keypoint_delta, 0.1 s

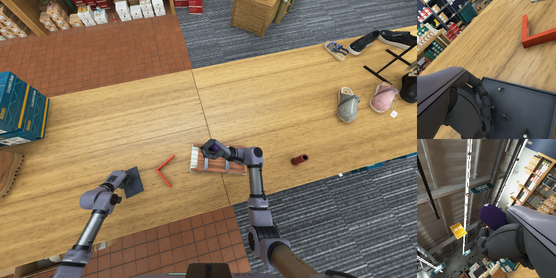R -35 580 152, -83 -19 -53, -39 -48 79, 0, tips 35 64 103, 21 39 66, 5 38 66, -11 34 62, -26 31 59. L -448 880 95, 0 100 0, -17 0 -99, 0, tips 16 -40 107, 21 -51 109, 5 -44 71, -11 -40 63, -27 -37 57. Base. Head 0 69. Camera 1645, 0 93 36, 100 0 0

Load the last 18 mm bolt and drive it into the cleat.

R500499500500501500500501500t500501499i499506493m502509491r502508492l500509488 L500492500t501497499i500503498m500500497r500500498l500500498 B500500500
